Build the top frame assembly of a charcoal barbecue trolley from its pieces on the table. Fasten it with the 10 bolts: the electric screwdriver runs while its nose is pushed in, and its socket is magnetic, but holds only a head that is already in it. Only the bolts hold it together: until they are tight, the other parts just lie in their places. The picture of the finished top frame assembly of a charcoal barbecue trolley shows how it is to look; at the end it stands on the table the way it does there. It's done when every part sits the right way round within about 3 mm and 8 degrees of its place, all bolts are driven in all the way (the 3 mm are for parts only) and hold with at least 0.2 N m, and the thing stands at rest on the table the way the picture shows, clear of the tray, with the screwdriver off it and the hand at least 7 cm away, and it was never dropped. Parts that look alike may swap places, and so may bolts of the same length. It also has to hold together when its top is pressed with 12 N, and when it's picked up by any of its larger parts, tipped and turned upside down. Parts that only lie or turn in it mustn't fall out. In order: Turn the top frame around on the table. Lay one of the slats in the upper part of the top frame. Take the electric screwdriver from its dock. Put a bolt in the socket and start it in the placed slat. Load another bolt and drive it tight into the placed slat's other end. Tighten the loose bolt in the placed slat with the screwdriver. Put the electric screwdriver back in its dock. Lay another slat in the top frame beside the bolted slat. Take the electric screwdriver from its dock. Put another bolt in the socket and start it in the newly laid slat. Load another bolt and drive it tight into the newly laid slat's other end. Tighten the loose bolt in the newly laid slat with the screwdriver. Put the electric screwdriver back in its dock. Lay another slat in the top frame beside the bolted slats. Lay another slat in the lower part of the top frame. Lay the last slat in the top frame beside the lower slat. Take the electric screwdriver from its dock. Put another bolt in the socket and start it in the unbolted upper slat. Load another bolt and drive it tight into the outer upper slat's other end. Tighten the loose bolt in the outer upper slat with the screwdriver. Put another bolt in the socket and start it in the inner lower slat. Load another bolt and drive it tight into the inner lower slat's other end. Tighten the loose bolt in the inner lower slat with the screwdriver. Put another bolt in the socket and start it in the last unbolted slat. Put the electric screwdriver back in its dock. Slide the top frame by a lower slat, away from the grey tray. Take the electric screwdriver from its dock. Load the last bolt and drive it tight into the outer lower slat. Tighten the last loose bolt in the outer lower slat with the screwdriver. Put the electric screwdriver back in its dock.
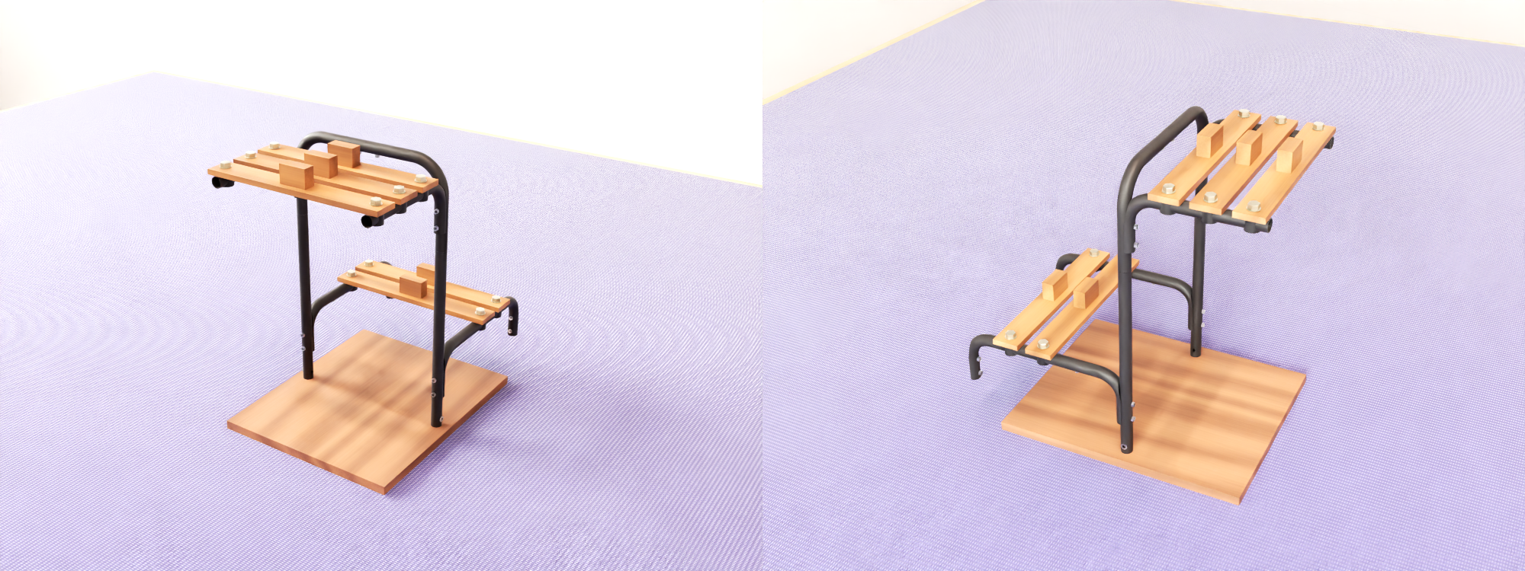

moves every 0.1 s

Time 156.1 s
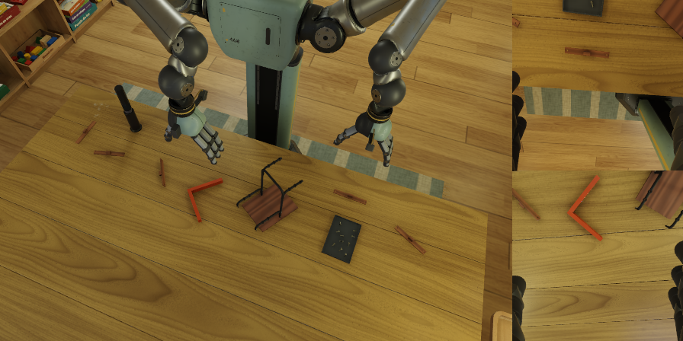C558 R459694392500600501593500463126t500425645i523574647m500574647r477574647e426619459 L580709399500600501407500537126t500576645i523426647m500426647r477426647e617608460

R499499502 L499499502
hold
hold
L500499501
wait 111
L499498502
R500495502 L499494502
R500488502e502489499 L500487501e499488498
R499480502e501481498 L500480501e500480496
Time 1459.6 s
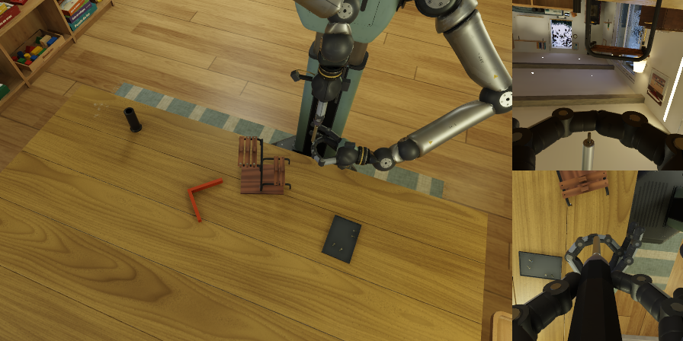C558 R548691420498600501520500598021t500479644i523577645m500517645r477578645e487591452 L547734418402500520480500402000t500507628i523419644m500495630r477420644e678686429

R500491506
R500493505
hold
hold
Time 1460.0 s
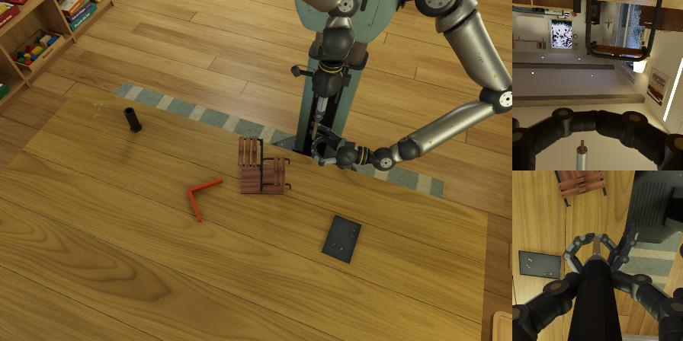C558 R548689421498600501520500598021t500479644i523577645m500517645r477578645e487590453 L547734418402500520480500402000t500507628i523419644m500495630r477420644e678686429

hold
hold
R499498502
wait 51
R497498502 L501501500500500499500
R493498503 L503503497500500496500
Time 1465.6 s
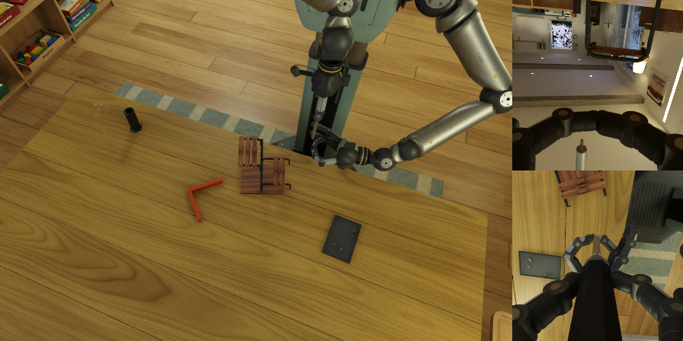C558 R547689421498600501520500598021t500479644i523577645m500517645r477578645e487590453 L547735417402501520480501402000t500507628i523419644m500495630r477420644e678686429

R485497505 L506506491500500491500i500499500m500504498r500498499
R475497506500499500500 L510510484501500486500
R465498508500498500500 L514515478501500481500i500499499r500498499
R458500510500498500500e468499520 L516519473501500477500
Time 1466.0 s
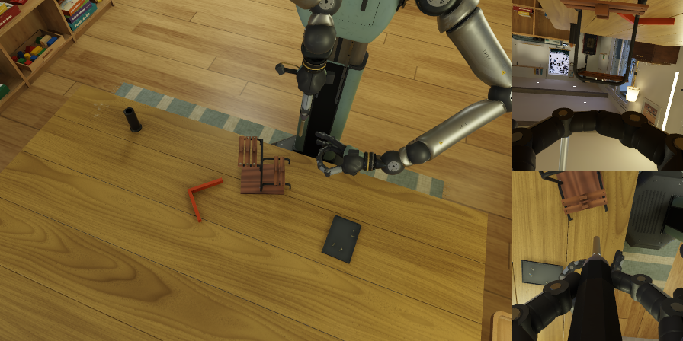C558 R536689423498600501518500598021t500479644i523577645m500517645r477578645e478590457 L553741409405523520481507402000t500507628i523419643m500495630r477419643e680680426

R454502511500497500500 L518520469501500474500i500498499r500498499
R453504512500496500500 L519520468501500472500t500501500i500491495m500500499r500491495
R454505512500495500500 L520520469501499472500t500503501i500484490m500497500r500484490
R455505512500495500500e470504526 L520520469500498473500t500505501m500494500r500486491
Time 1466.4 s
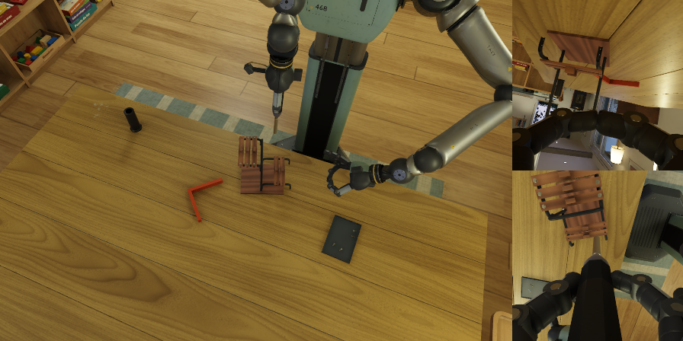C558 R515691428499600501512499599021t500479644i523577645m500517645r477578645e463591468 L562751395421558520487515402000t500508628i523407637m500494630r477407637e677673418

R455505511500495500500 L519521469500498473500t500504501i500489492m500496501r500489492
R455505511500495500500 L517521469500498473500t500504501i500492494m500496501r500492494
R457505510500496500500 L516522469499497473500t500503500
R463504509500496500500e482506523 L516521468498496473500m500498500
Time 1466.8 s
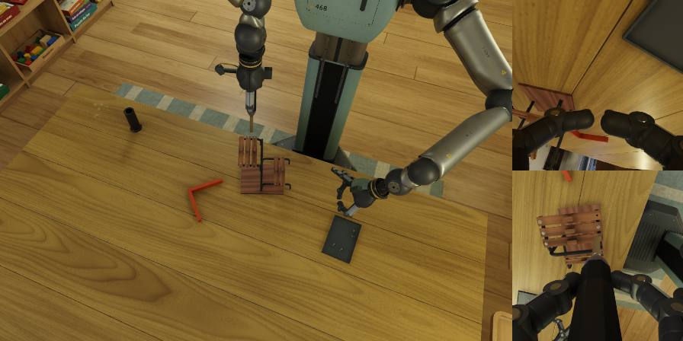C558 R496694431499600501505499600021t500479644i523577645m500517645r477578645e451595480 L571761381449584517498518402005t500512629i523397629m500489631r477397629e666670408

R473504507500497500500 L516521468498496473500t500502500
R483503505 L517522467498496472500m500499500
R492502503500499500500 L517521470498497474500m500499500
R497501501 L514519474498497478500t500501500m500499500
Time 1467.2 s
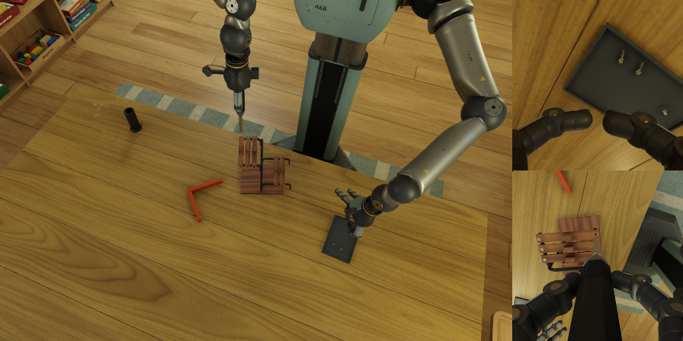C558 R490696433500600501502499600021t500479644i523577645m500517645r477578645e446596486 L579770367483598513509515402008t500513629i523397629m500488631r477397629e647669399

L511515480498497482500
R501499501 L507510488498498487500
R502499501 L503505495498499492500
hold
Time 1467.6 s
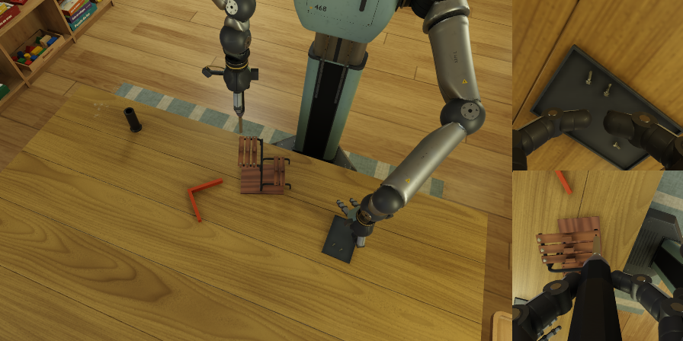C558 R490696433500600501502499600021t500479644i523577645m500517645r477578645e446597486 L582774361499599511514511402009t500514629i523397629m500488631r477397629e633669396

hold
L500500502
hold
hold
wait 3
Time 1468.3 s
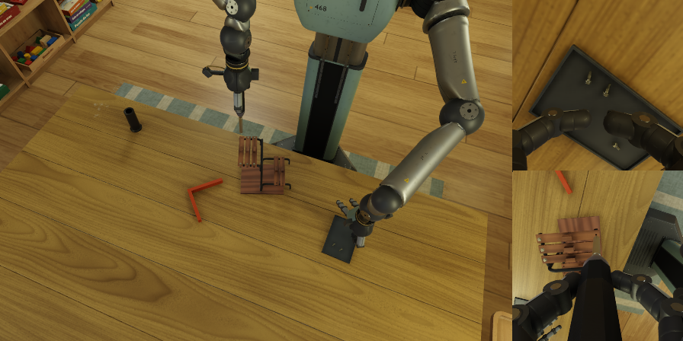C558 R490696433500600501502499600021t500479644i523577645m500517645r477578645e446597485 L582775362499599510514511402009t500514629i523397629m500488631r477397629e632670396

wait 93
R500500501
R500503501
R501505501
R502506501
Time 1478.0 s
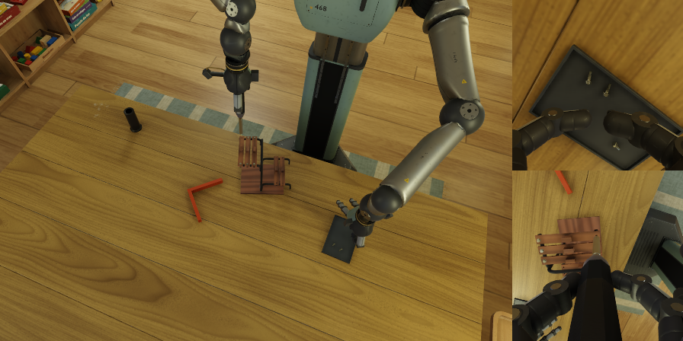C558 R490698432500600501502499600021t500479644i523577645m500517645r477578645e446598485 L582775362499599510514511402009t500514629i523397629m500488631r477397629e632670396

R501505501
R501503502
hold
hold
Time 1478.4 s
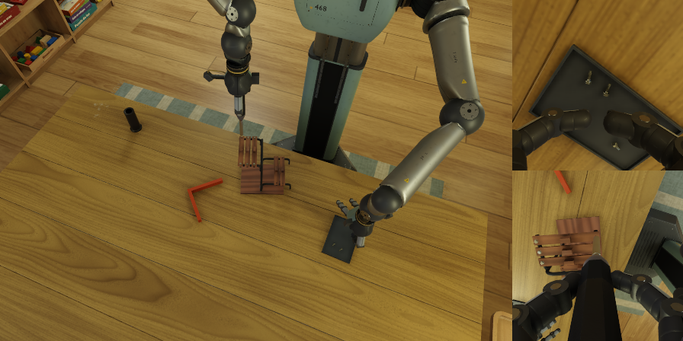C558 R490700433499600501502499600021t500479644i523577645m500517645r477578645e446599484 L582775362499599511514511402009t500514629i523397629m500488631r477397629e632670396

hold
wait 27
R500499501
R500500501
R500500500
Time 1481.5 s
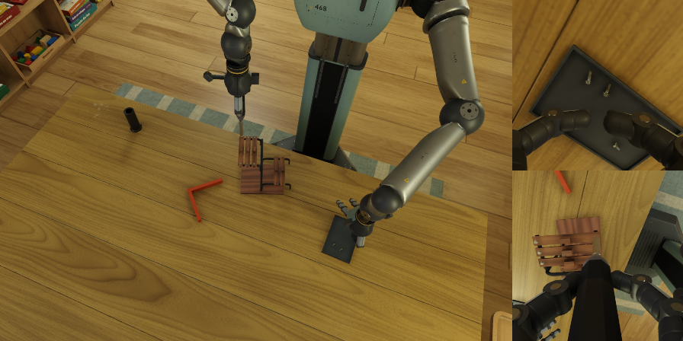C558 R490700433500600501502499600021t500479644i523577645m500517645r477578645e446599484 L582775362499599510514511402009t500514629i523397629m500488631r477397629e632670396

R501500500
R501500501
R501500501
hold
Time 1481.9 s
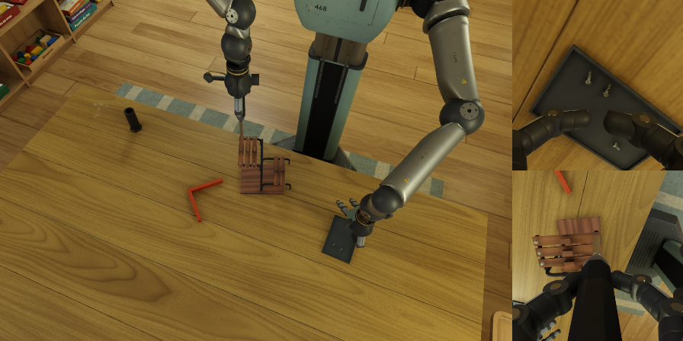C558 R490701432499600501502499600021t500479644i523577645m500517645r477578645e446599483 L582775362499599510514511402009t500514629i523397629m500488631r477397629e632670396

R501500501
hold
R501500501
R501500501
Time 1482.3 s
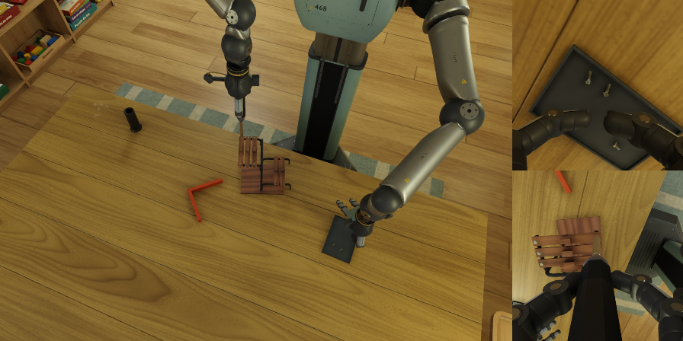C558 R490702432500600501502499600021t500479644i523577645m500517645r477578645e446599483 L582775362499599510514511402009t500514629i523397629m500488631r477397629e632670396

hold
hold
hold
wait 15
R499498501
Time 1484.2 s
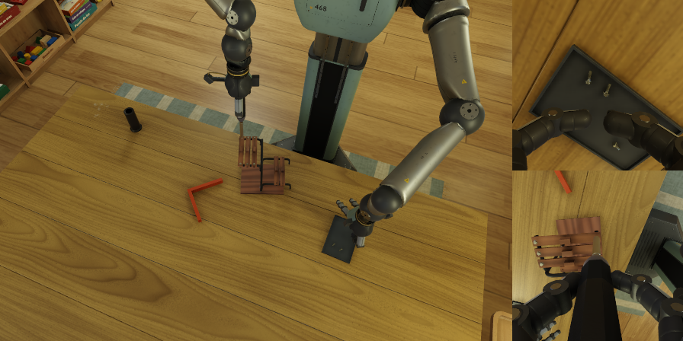C558 R490702432500600501502499600021t500479644i523577645m500517645r477578645e446600483 L582775362499599510514511402009t500514629i523397629m500488631r477397629e632670396

R499499500
R499499500
R500500501
R500501501
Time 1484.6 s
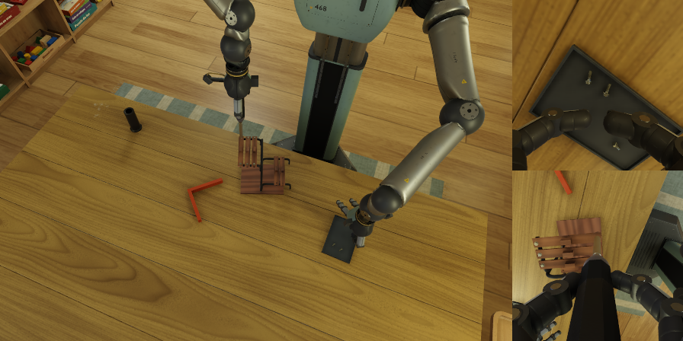C558 R490702432500600501502499600021t500479644i523577645m500517645r477578645e446600483 L582775362499599510514511402009t500514629i523397629m500488631r477397629e632670396

R501501501
hold
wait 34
R500498501
R500497501
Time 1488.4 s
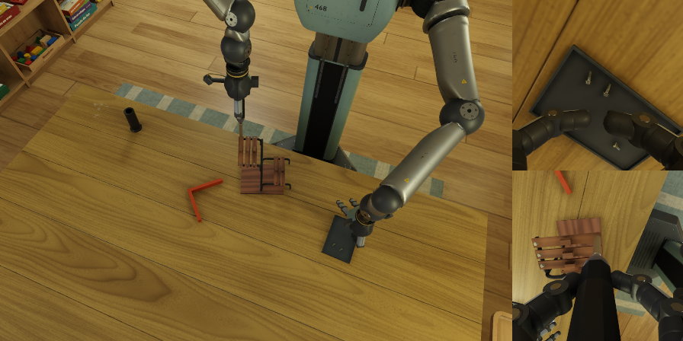C558 R490703432499600501502499600021t500479644i523577645m500517645r477578645e446600483 L582775362499599510514511402009t500514629i523397629m500488631r477397629e632670396

R501496501
R503497501
R503499501
R501501501
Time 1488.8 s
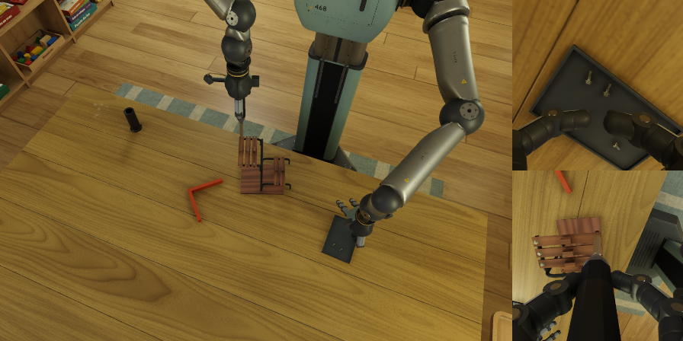C558 R490702432499600501502499600021t500479644i523577645m500517645r477578645e446600482 L582775362499599510514511402009t500514629i523397629m500488631r477397629e632670396

hold
hold
hold
R501499502
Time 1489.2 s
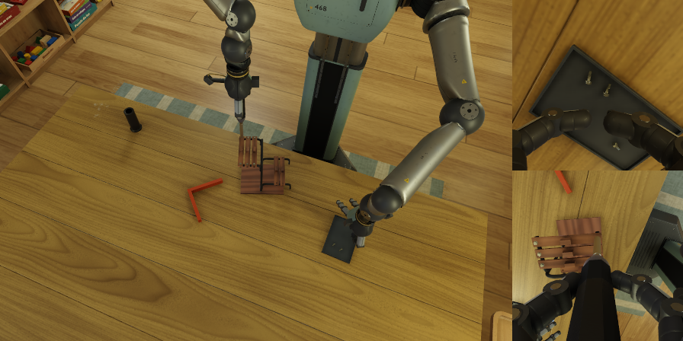C558 R490703432500600501502499600021t500479644i523577645m500517645r477578645e446600482 L582775362499599510514511402009t500514629i523397629m500488631r477397629e632670396

hold
R501499501
hold
hold
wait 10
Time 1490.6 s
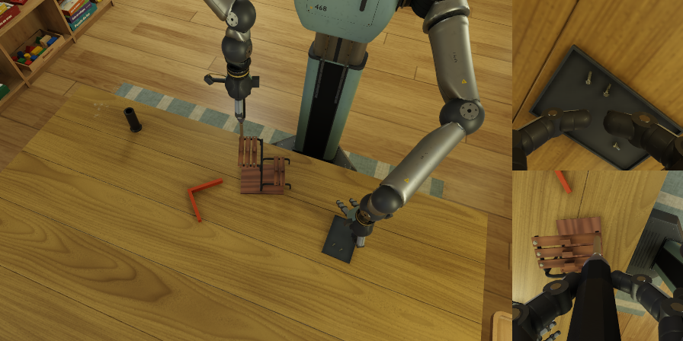C558 R490703432499600501502499600021t500479644i523577645m500517645r477578645e446600482 L582775362499599510514511402009t500514629i523397629m500488631r477397629e632670396

hold
hold
hold
hold
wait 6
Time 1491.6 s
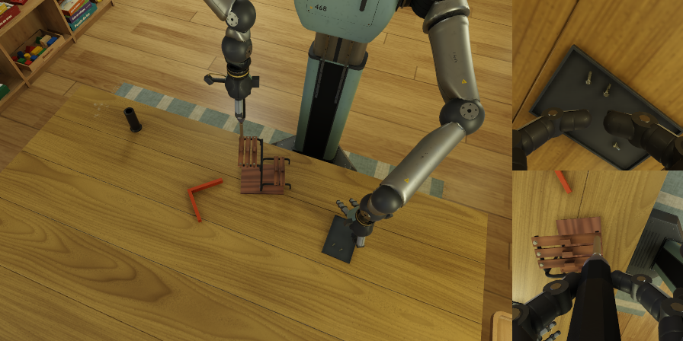C558 R490703432499600501502499600021t500479644i523577645m500517645r477578645e446600482 L582775362499599510514511402009t500514629i523397629m500488631r477397629e632670396

hold
hold
hold
hold
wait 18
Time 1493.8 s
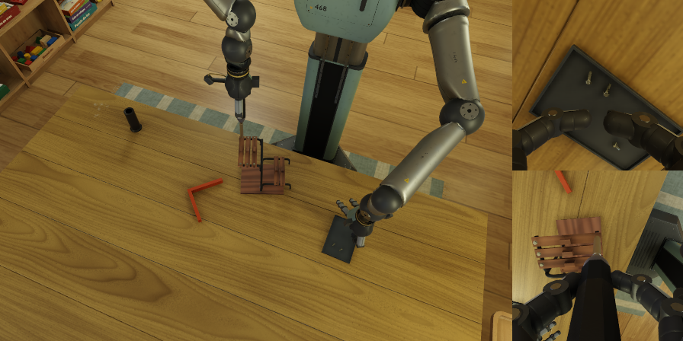C558 R490703432499600501502499600021t500479644i523577645m500517645r477578645e446600482 L582775362499599510514511402009t500514629i523397629m500488631r477397629e632670396

hold
hold
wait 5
R500497501
Re503496499
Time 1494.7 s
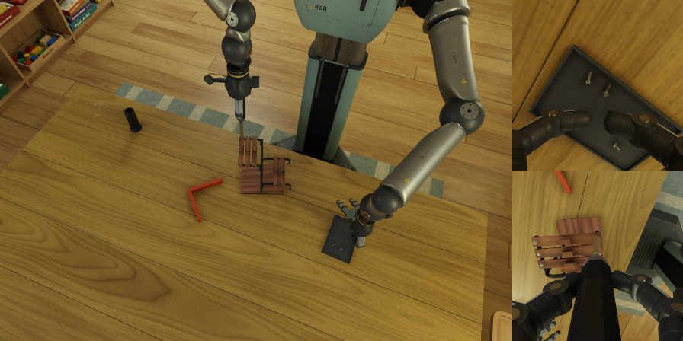C558 R490702432499600501502499600021t500479644i523577645m500517645r477578645e446600482 L582775362499599510514511402009t500514629i523397629m500488631r477397629e632670396

R500497501
hold
R500500502 L501499501
R500501502
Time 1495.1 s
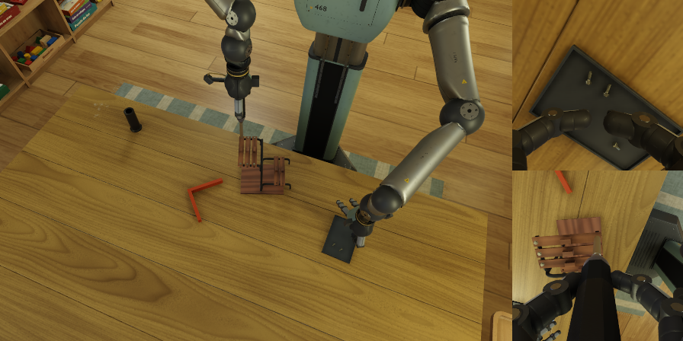C558 R490702432500600501502499600021t500479644i523577645m500517645r477578645e446599483 L582775362499599510514511402009t500514629i523397629m500488631r477397629e632670396

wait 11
R501499501
R501500501
hold
R500500501
hold
hold
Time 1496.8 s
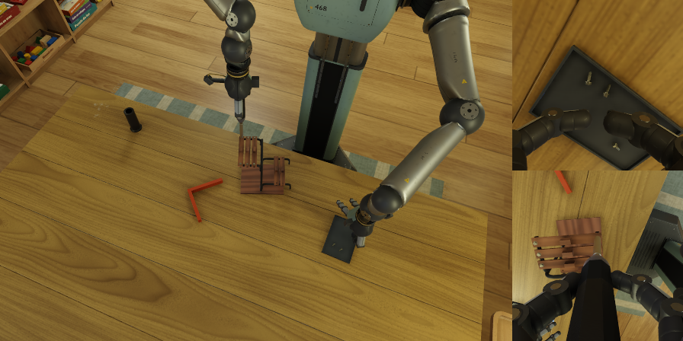C558 R490703432500600501502499600021t500479644i523577645m500517645r477578645e446599482 L582775362499599510514511402009t500514629i523397629m500488631r477397629e632670396

hold
hold
hold
hold
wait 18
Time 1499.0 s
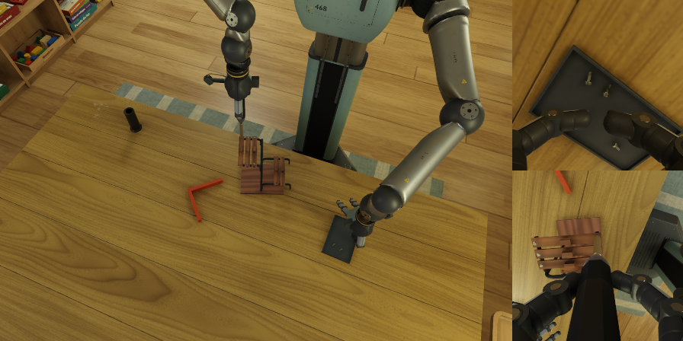C558 R490703432500600501502499600021t500479644i523577645m500517645r477578645e446599483 L582775362499599510514511402009t500514629i523397629m500488631r477397629e632670396

hold
hold
hold
hold
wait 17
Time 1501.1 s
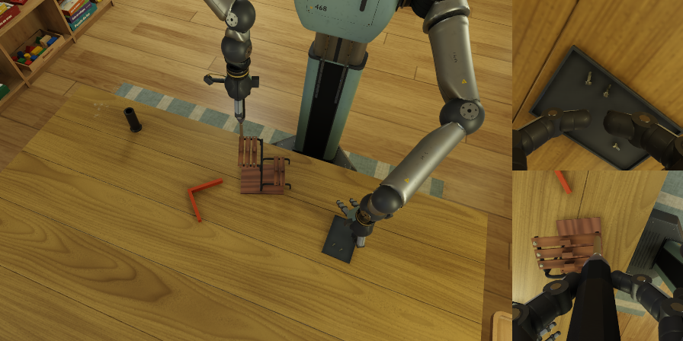C558 R490703432500600501502499600021t500479644i523577645m500517645r477578645e446599483 L582775362499599510514511402009t500514629i523397629m500488631r477397629e632670396

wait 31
R500501501
R500502501
R500503501
R500504502
hold
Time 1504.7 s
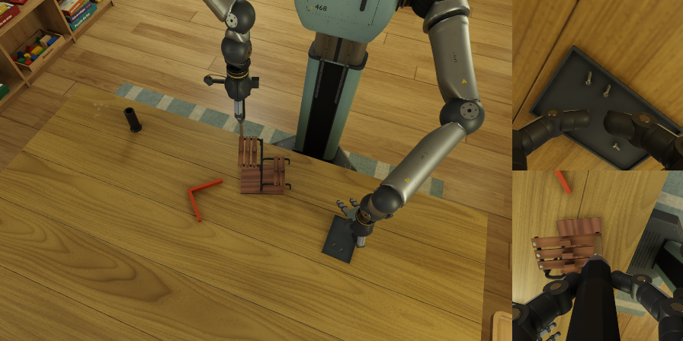C558 R490704432499600501502499600021t500479644i523577645m500517645r477578645e446600482 L582775362499599510514511402009t500514629i523397629m500488631r477397629e632670396

R501503501m500471486
hold
hold
R500502502
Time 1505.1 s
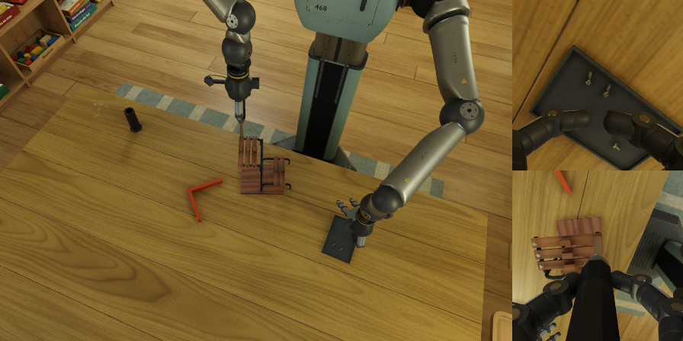C558 R490704432499600501502499600021t500479644i523577645m500517645r477578645e446600482 L582775362499599510514511402009t500514629i523397629m500488631r477397629e632670396

hold
hold
hold
hold
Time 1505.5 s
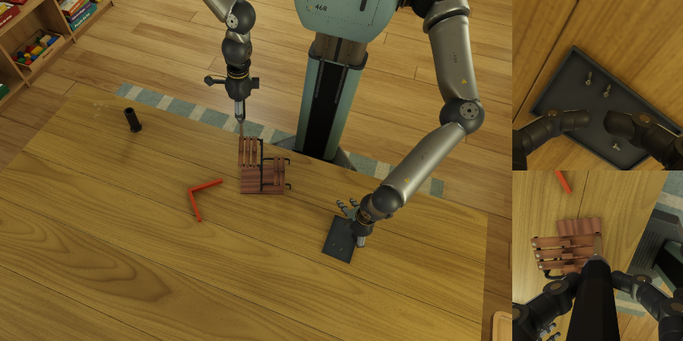C558 R490704432499600501502499600021t500479644i523577645m500517645r477578645e446600482 L582775362499599510514511402009t500514629i523397629m500488631r477397629e632670396

hold
hold
hold
R501500501
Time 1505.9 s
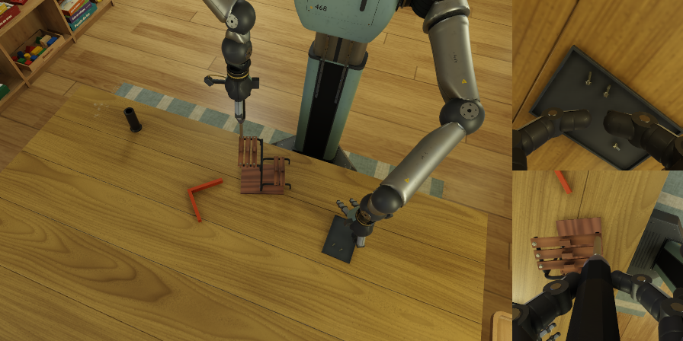C558 R490704432499600501502499600021t500479644i523577645m500517645r477578645e446600482 L582775362499599510514511402009t500514629i523397629m500488631r477397629e632670396

R501498501
hold
R500499502
hold
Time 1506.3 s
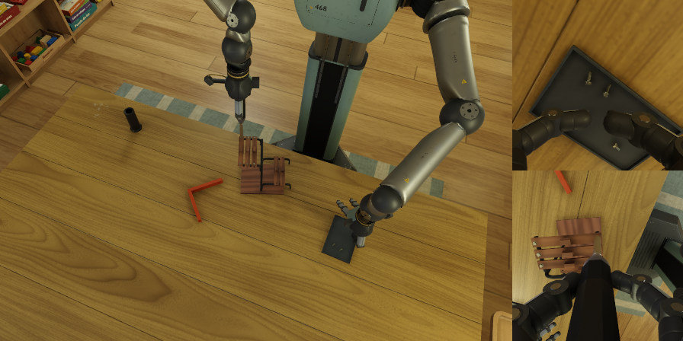C558 R490703432499600501502499600021t500478644i523577645m500517645r477578645e446600482 L582775362499599510514511402009t500514629i523397629m500488631r477397629e632670396

hold
R501500501
hold
hold
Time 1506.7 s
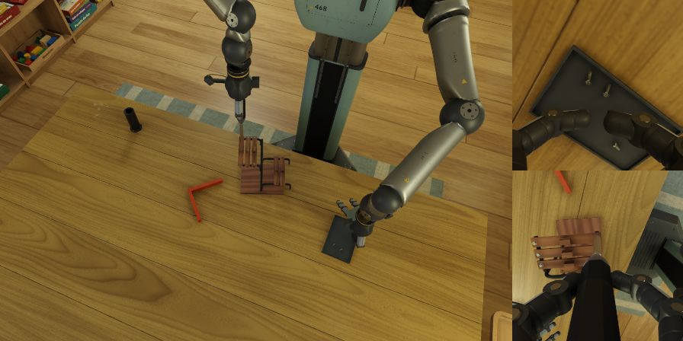C558 R490703432499600501502499600021t500479644i523577645m500517645r477578645e446600482 L582775362499599510514511402009t500514629i523397629m500488631r477397629e632670396

hold
hold
hold
hold
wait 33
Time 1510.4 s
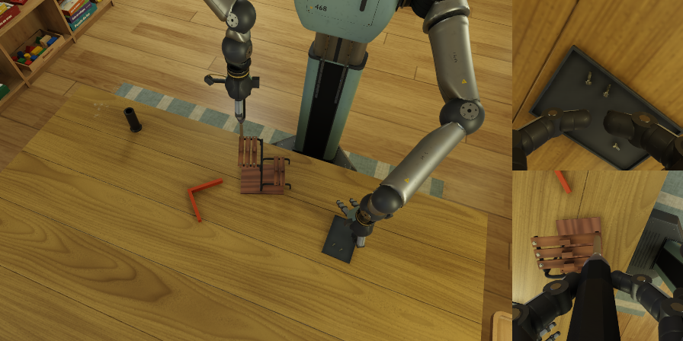C558 R490703432499600501502499600021t500479644i523577645m500517645r477578645e446600482 L582775362499599510514511402009t500514629i523397629m500488631r477397629e632670396

hold
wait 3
R499503502499500499500
R497507503498500498500
R496510504497500497500
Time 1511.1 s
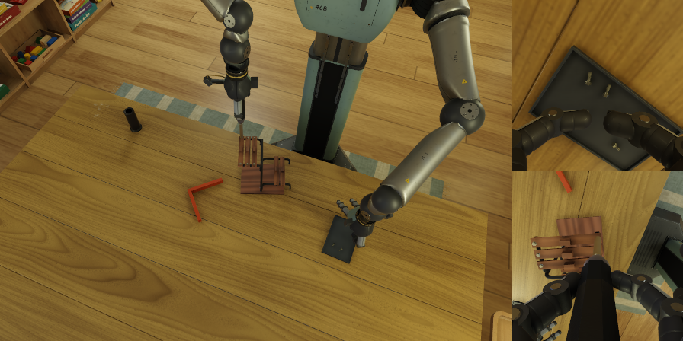C558 R490704432501600499502501600021t500479644i523577645m500517645r477578645e445601484 L582775362499599510514511402009t500514629i523397629m500488631r477397629e632670396

R497511504497500497500t500520492
R497515504497500497500m500472487
R497519504498500497500
R498520504499500497500
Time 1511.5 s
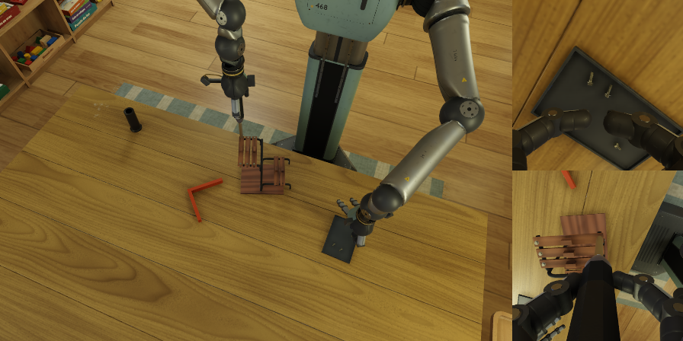C558 R489705433505600494502506600021t500480643i523577645m500518644r477578645e441604488 L582774362499599510514510402009t500514629i523397629m500488631r477397629e632670396

hold
R500520502
hold
hold
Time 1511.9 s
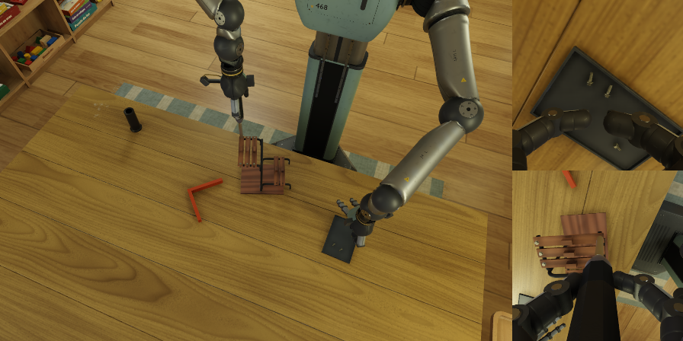C558 R488705433505600494502506600021t500480643i523577645m500518644r477578645e441604489 L582775362499599510514510402009t500514629i523397629m500488631r477397629e631670396

R500520503500500499500
hold
hold
hold
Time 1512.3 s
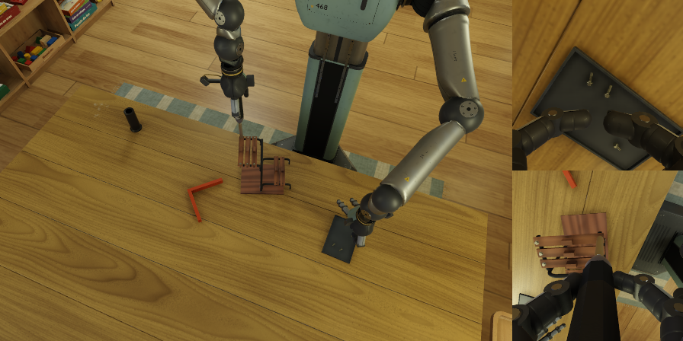C558 R488705433505600494502506600021t500480643i523577645m500518644r477578645e441604489 L582774362499599510514510402009t500514629i523397629m500488631r477397629e631670396

R500520502
hold
hold
hold
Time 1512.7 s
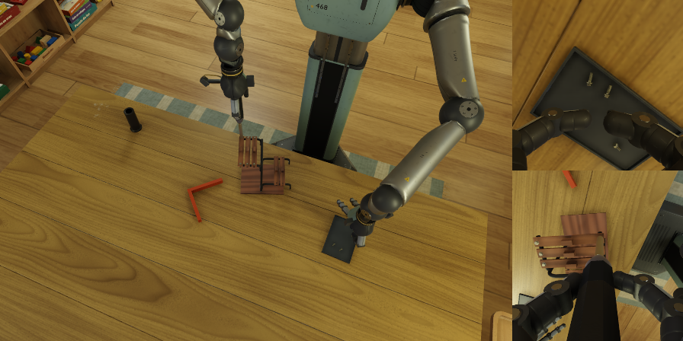C558 R488705433506600494502506600021t500480643i523577645m500519644r477578645e441604489 L582774362499599510514510402009t500514629i523397629m500488631r477397629e631670396

hold
hold
hold
hold
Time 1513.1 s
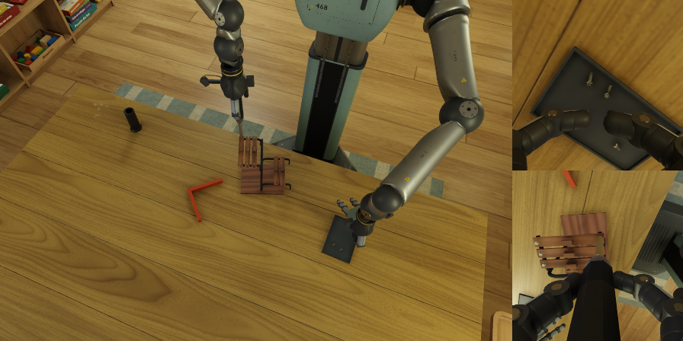C558 R488706433506600494502506600021t500480643i523577645m500519644r477578645e441604489 L582774362499599510514510402009t500514629i523397629m500488631r477397629e631670396

hold
hold
hold
hold
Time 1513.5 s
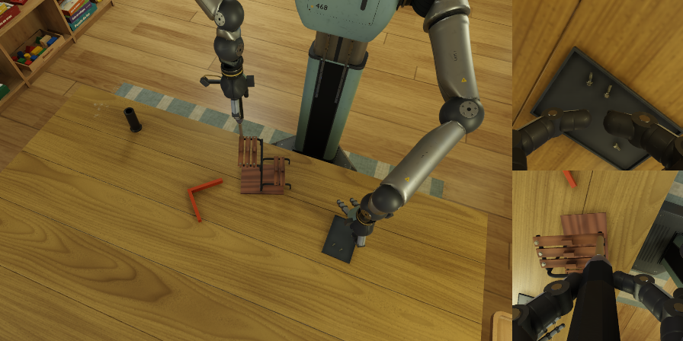C558 R488706433506600494502506600021t500480643i523577645m500519644r477578645e441604489 L582774362499599510514510402009t500514629i523397629m500488631r477397629e631670396

hold
hold
hold
hold
